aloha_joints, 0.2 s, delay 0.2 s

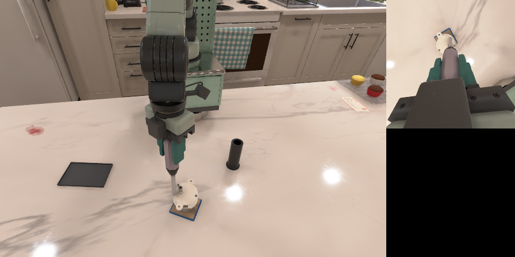R joints 11 35 0 100 0 44 39, 488 -123 228, 0 0 -100, -77 -64 0, 32. Camera 847 -150 596, -76 16 -63, 19 98 2
[0.190, 0.618, -0.001, 1.746, 0.005, 0.775, 0.682, 0.34]

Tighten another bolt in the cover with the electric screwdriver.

[0.189, 0.622, -0.002, 1.752, 0.004, 0.762, 0.684, 0.17]
